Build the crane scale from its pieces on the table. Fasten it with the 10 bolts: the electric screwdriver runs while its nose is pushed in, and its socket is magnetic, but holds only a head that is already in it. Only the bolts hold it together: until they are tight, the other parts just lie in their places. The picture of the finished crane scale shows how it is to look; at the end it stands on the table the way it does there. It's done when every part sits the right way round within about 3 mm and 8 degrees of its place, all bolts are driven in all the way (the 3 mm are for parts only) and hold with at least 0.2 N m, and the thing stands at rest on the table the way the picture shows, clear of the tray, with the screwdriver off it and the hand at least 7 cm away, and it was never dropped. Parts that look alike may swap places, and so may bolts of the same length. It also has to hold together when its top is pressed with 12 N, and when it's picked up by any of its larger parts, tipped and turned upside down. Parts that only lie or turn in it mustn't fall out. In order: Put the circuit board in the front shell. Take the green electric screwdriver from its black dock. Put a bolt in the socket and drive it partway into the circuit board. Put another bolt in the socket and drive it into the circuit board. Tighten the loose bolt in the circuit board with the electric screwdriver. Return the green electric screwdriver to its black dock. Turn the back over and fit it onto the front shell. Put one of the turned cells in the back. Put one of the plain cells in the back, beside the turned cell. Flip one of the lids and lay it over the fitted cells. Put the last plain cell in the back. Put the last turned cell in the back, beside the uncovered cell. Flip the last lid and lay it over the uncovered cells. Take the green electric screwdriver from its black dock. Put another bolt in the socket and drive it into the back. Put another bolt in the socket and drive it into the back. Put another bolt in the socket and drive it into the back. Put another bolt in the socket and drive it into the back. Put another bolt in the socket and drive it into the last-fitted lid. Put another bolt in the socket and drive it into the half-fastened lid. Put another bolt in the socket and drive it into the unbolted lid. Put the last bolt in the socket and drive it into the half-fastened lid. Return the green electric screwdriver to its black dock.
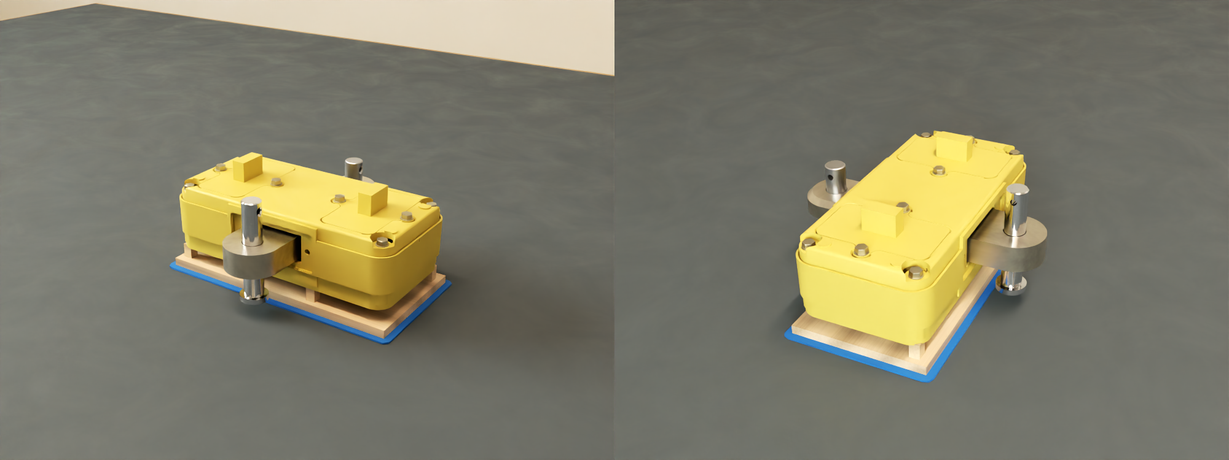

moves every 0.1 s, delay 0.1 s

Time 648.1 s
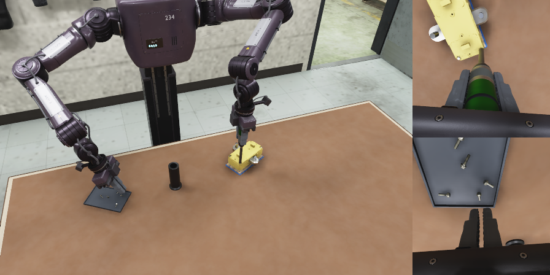C540 R420735450542590496512499599005e345642505 L528701480498600499531500405029e559601543

hold
hold
hold
L500504502
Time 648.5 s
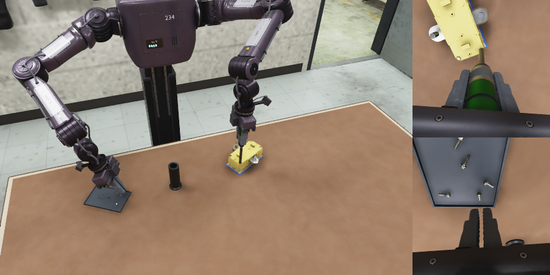C540 R420735450542590496512499599005e345642505 L528701480498600499531500405029e559602543

hold
L500504502
hold
L500505502
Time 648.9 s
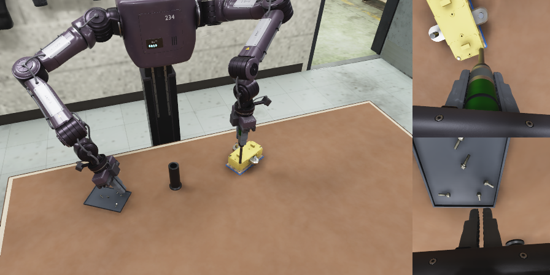C540 R420735450542590496512499599005e345642505 L528701480498600499531500405029e559602543

hold
hold
hold
hold
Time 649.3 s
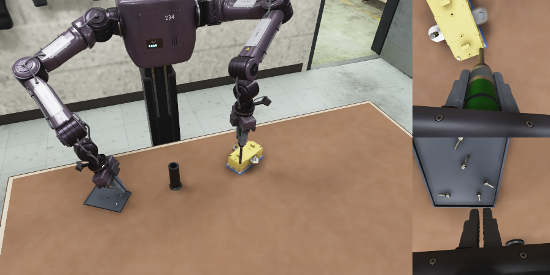C540 R420735450542590496512499599005e345642505 L528702480498600499531500405029e559602543

hold
L500505502
hold
L500504501
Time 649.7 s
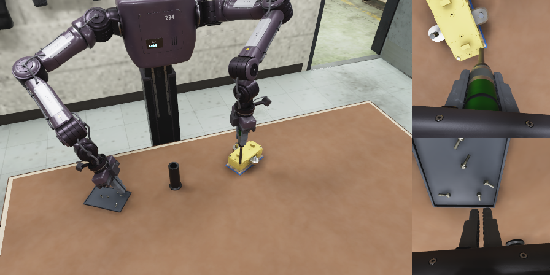C540 R420735450542590496512499599005e345642505 L528702480498600499531500405029e559602543

hold
L500505502
hold
hold
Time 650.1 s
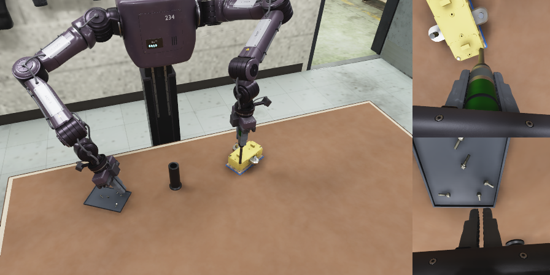C540 R420735450542590496512499599005e345642505 L528702480498600499531500405029e558602543

hold
hold
L500505502
hold
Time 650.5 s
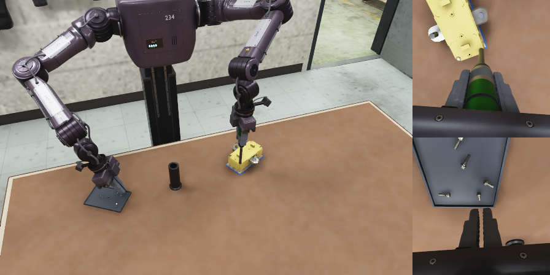C540 R420735450542590496512499599005e345642505 L528702480498600499531500405029e558602543

hold
L500505502
hold
L500506502
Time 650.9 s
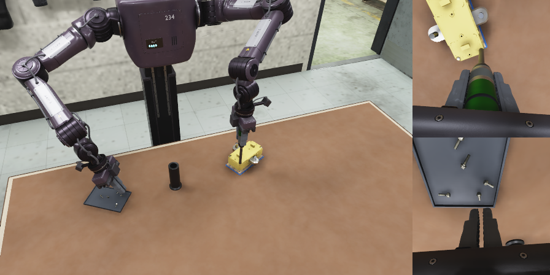C540 R420735450542590496512499599005e345642505 L528702480498600499531500405029e559602543

hold
hold
hold
hold
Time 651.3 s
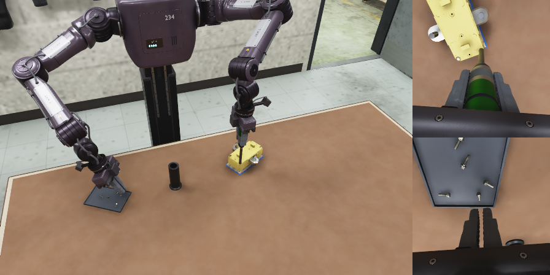C540 R420735450542590496512499599005e345642505 L528702480498600499532500405029e558602543

hold
hold
hold
hold
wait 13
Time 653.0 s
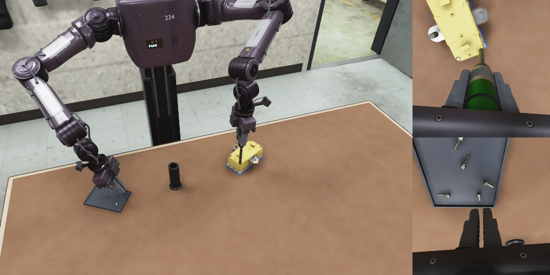C540 R420735450542590496512499599005e345642505 L528702480498600499531500405029e558602542

hold
hold
hold
hold
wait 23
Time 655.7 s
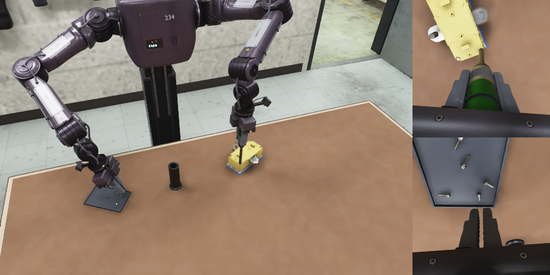C540 R420735450542590496512499599005e345642505 L528702480498600499531500405029e558602542

hold
hold
hold
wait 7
R501501500 L500504502
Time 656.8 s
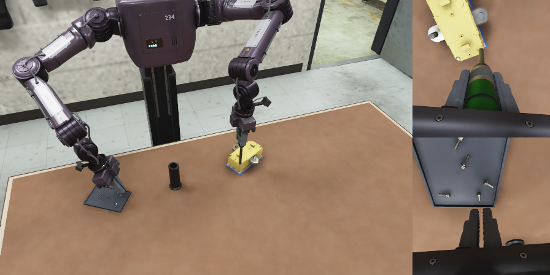C540 R420735450542590496512499599005e345642505 L528702480498600499531500405029e558602542

R501503500 L500500502
R501505501499501501500 L500496502
R501506501 L500494502
R501506501500501500500 L500489502
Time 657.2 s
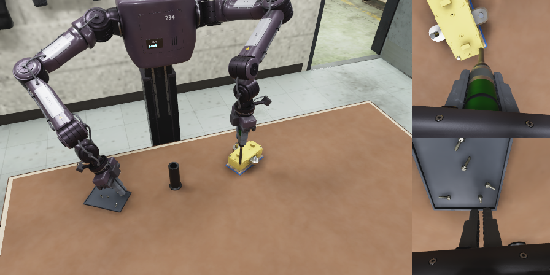C540 R420737449542591495512500599005e345643504 L529701480498600499531500405029e559602543

R500506501 L499480501
R500507502 L499479502
R499507502 L499485502
R498505501 L500490500e496494498
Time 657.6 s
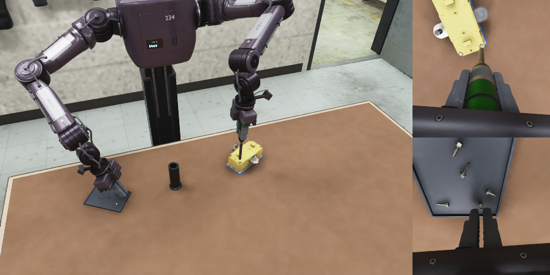C540 R420740449542591495513500599005e346644504 L528694480497600499531500405029e559599545

R496502501
R496498501499500501500
R498493501500501503500
R501491502501501506500
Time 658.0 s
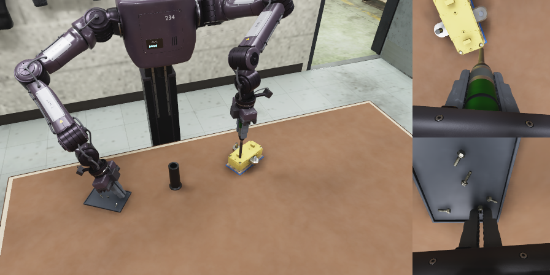C540 R419741449541591494513500599005e346644505 L528693480497600499531500405029e559597545

R501493502502500512500
R501495502503499517504
R500495501503500519500
R500495501502500516500
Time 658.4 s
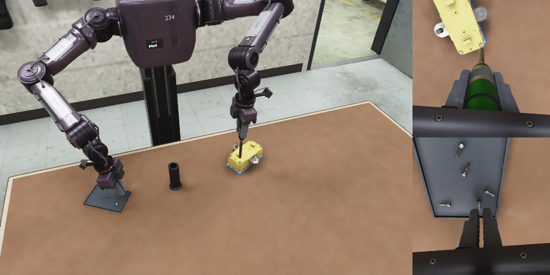C540 R419738450523597497513499599005e351644500 L528693480497600499531500405029e559597545

R499495501501500512500
R499497502501500508500
hold
R500499501
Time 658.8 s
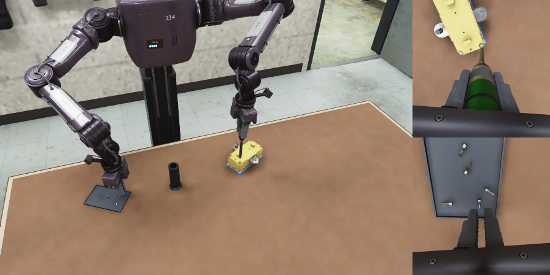C540 R419737450507600499514500599008e359644494 L528693480497600499531500405029e559597545

hold
hold
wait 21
R500503501500501500500
R501507500500502500500
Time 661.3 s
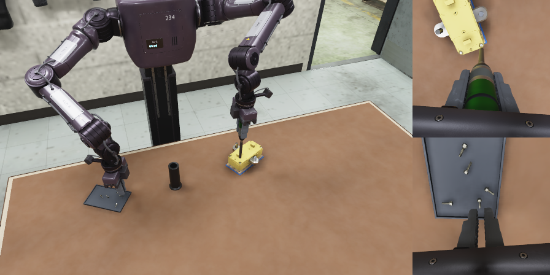C540 R419737450507600499514500599008e359644494 L528693480497600499531500405029e559597545

R501509500500503500500
R500509499
R500508500499501500500
R501506501
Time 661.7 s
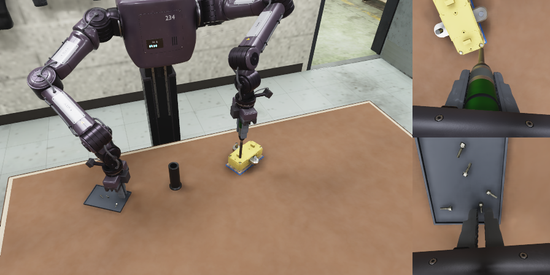C540 R419741449507600499517500599008e361646494 L528693480497600499531500405029e559597545

R500503502
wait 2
R500500501500500500492
Re503498498
hold
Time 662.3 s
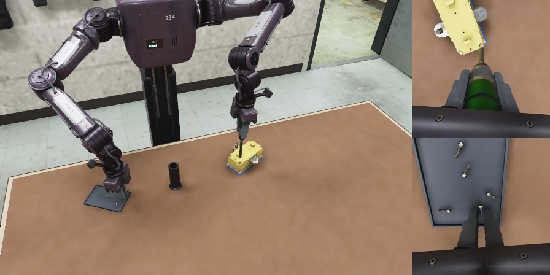C540 R419742449507600499517500598008e361646494 L528693480497600499531500405029e559597545

hold
hold
hold
hold
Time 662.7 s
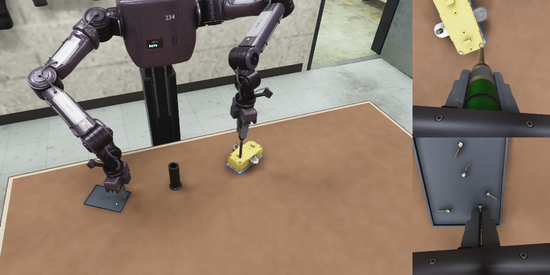C540 R419742449507600499517500598002e361646494 L528693480497600499531500405029e559597545

hold
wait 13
R499495501 L500499503499500503500
R499489502 L500499505498500506500
R502481503500497499500 L500498508497500509500
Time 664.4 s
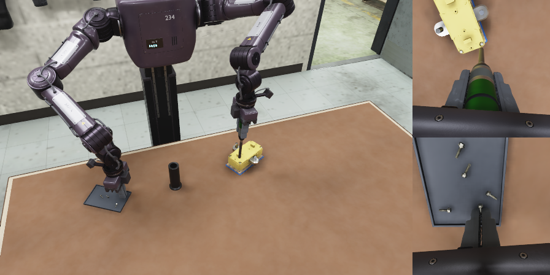C540 R419741449507600499517500598002e361646494 L528693480494600498531500405029e560598546

R506478506500491499500 L500498509496500512500
R512481510498482499500 L500498510495500513500
R518488515498472499500 L499498510496500513500
R520492518498466499500 L499498509496500513500
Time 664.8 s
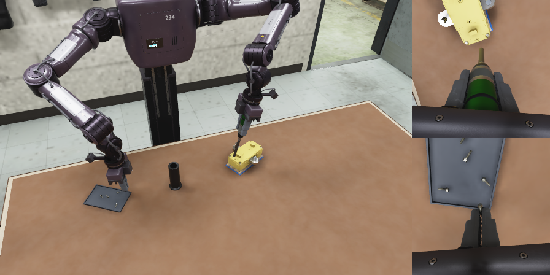C540 R423733452509600499497502600002e359643494 L528693484477597492531500405029e567602556

R521492519497464499500 L499498508496500513500
R521492520497463498500 L498498509496500513500
R521493521497463498500e508494494 L498499510496500513500
R522493520497463498500 L499500509495500513500
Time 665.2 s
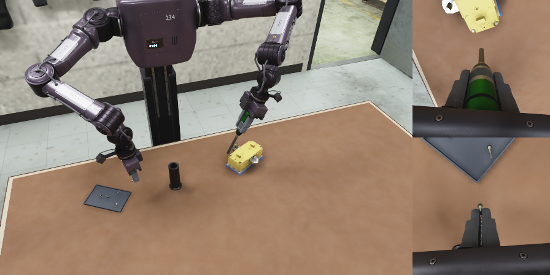C540 R432730460511599500445506583002e361642492 L527693487458590487531500405029e573607566

R522493519496463498500 L500500509495500513500
R521494519496463498500 L500501510496500513500
R521494519496463498500 L499501510496500513500
R521493519496463497500 L499502509496500513500
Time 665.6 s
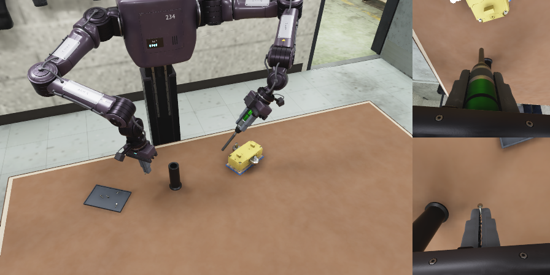C540 R442727469514599501409512540002e364640490 L527693491441578481531500405029e577613576

R522493519496463497500 L499504509496500513500
R523493518495463497500 L500505509496500513500
R523493517495463497500 L501505509496500512500
R523494514495464497500e518494492 L500504509496500512500
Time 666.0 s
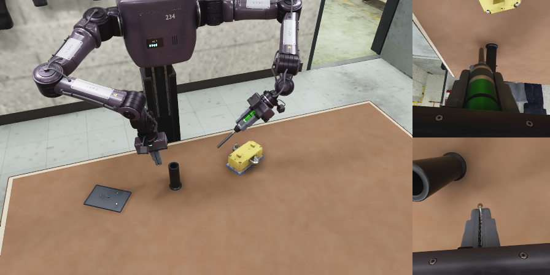C540 R452725476516599503403517483002e369639487 L527696495427564476531501405029e578618583

R524496513494464497500 L499504509496500512500
R525496511493463496500 L498504507496500511500
R525497510494463496500 L496504506497500509500
R525498508494463496500 L495503504498500507500
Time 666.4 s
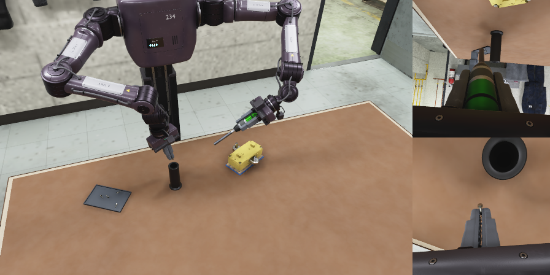C540 R464723482519598504428517433002e377637484 L527698498417549473531500405029e578621587

R525499507493464496500 L494503502498500505500
R526499506493464496500 L493503501
R526499505493464496500 L492502499
R526500505493463496500 L491502498
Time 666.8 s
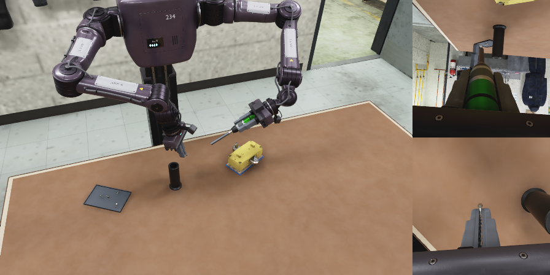C540 R475723484522597506476511404002e387635482 L525700498414543472531500405029e578624587

R525499504492464496500 L491503499
R524496505494471497500 L494501500
R522494505496479497500
R517493505498488498500
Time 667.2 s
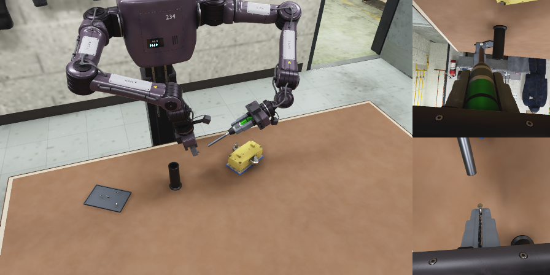C540 R487722486523597508524502403002e398632481 L522701497414543472531500405029e578624585

R512493504
R506495502
hold
hold
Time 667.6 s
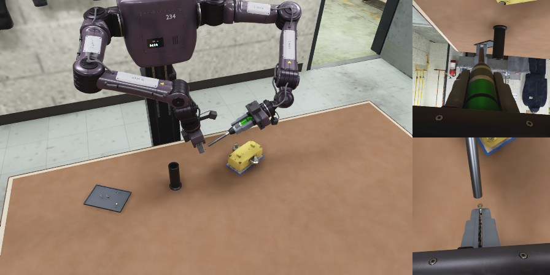C540 R492720487524597508531500405002e404631481 L523701497414543472531500405029e578624585

R498499501499500500500
hold
R499499501
hold
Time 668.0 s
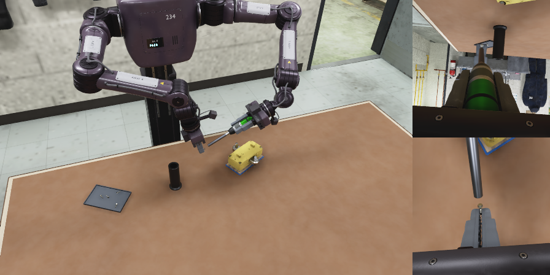C540 R492720487524597507531500405002e404631481 L522701497414543472531500405029e578624585

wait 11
L497500500
L495503499
L494505498
L495504498
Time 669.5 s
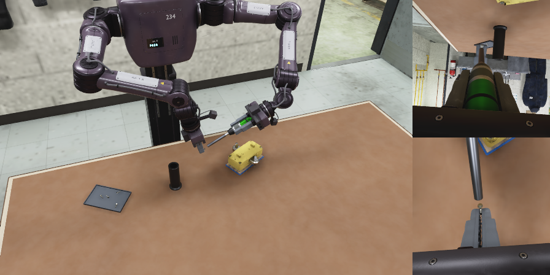C540 R492720487524597507531500405002e404631481 L522702497414543472531500405029e578625584

L496502499
hold
L498499501
hold
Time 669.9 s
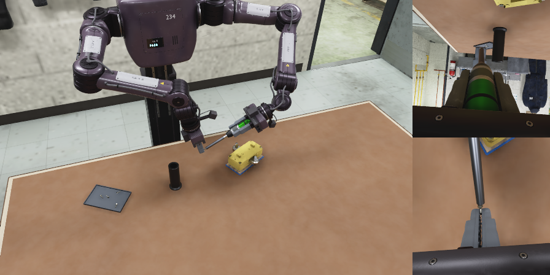C540 R492720487524597507531500405002e404631481 L520704496414543472531500405029e578626583

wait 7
L498499502
L497500501
L496501500
L495501499
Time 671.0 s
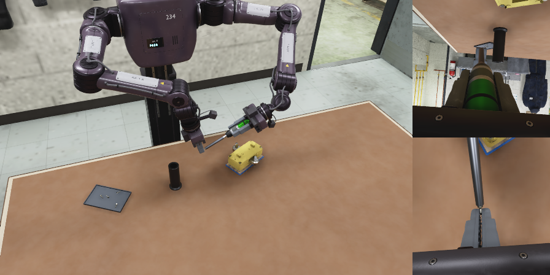C540 R492720487524597507531500405002e404631481 L520704496414543472531500405029e578626583

L494501499
L494501500
L493501500
hold
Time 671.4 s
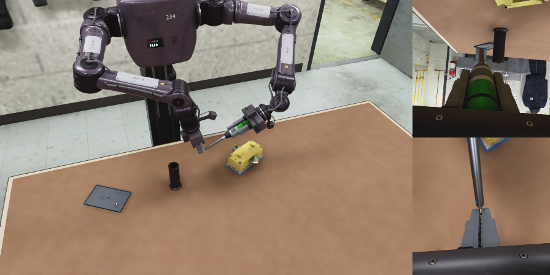C540 R491721487523597507530500405002e404631481 L519705496414543472531500405029e578626582

L495500500
R503496502
hold
hold
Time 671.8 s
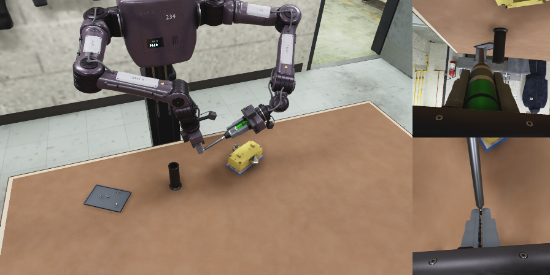C540 R491721487522597507530500405002e404631481 L518705496414543472531500405029e578626582

hold
hold
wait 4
R502498502501500499514
R502498502501500499507 L498498501
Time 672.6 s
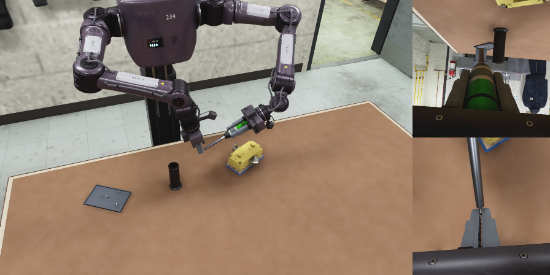C540 R491720487523597507530500405002e404631481 L518705496414543472531500405029e578626582

L500497502
L500497502
L501498502
hold
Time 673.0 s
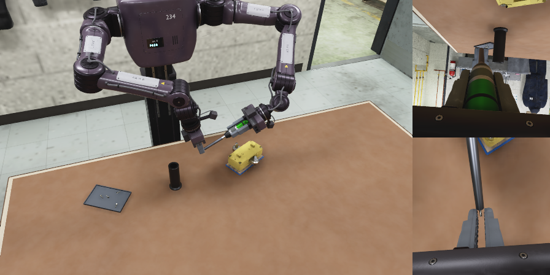C540 R492720487523597508531500405008e404631481 L519704496414543472531500405029e578626583

hold
hold
hold
hold
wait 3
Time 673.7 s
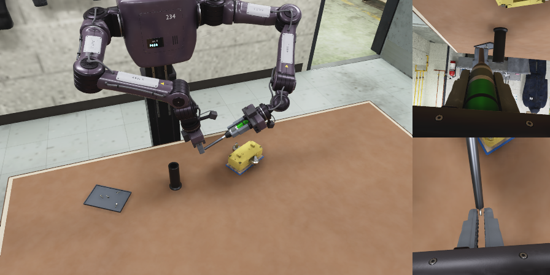C540 R492720487523597508530501405008e404631481 L519704496414543472531500405029e578626583

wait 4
L500498501
L504496503e500496498
L510493505
R499499501 L515489507502500494500
R497500501 L517486510504500487500
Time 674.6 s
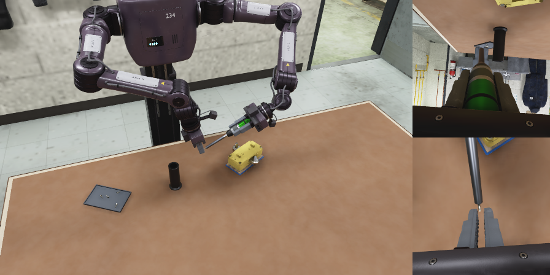C540 R492720487523597508530500405008e404630481 L521703497414543472531500405029e578624584

R485499498501504502500 L516483513507500479500
R469499495503508505500 L515483515509500472500
R457500493505512508500 L515483516510501469500
R450502491505515510500 L517485516510501469500
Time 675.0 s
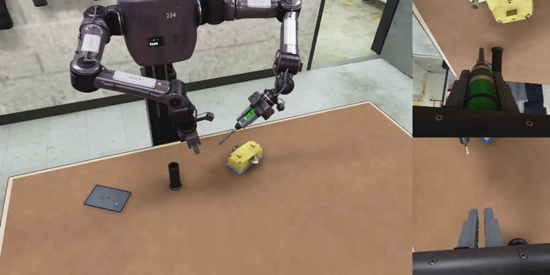C540 R486720486520598509525504403008e400630481 L529697502431569477531500405029e578618590

R449503489505516511500 L518489516510501468500e498480483
R450503487505515511500e481491499 L519492516511500468500
R450503485504515511500e484486499 L519495515510500470500e494479471
R450503483503515511500e487485500 L516498513508500474500
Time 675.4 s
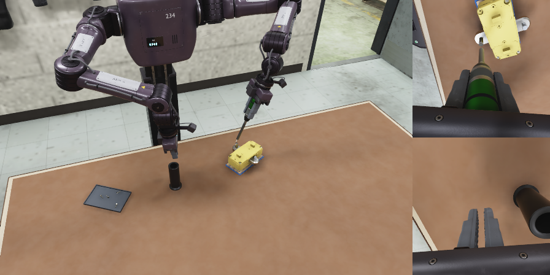C540 R464722481507599513500513401008e390628481 L538693509471595491531500405029e578611585

R452504481502515511500e492485500 L510503508505500484500
R453507480502515512500e496488500 L503510505502500493500
R454506479502515512500e499490500 L501508502e499503493
R454505478501515512500
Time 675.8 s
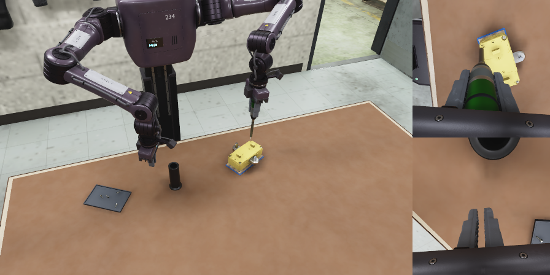C540 R443724472494598517475515404008e384622481 L543695513496600499531500405029e576606577

R453506477501515512500
R452508477501515512500
R453505475500515512500
R453505477501515512500e512503498
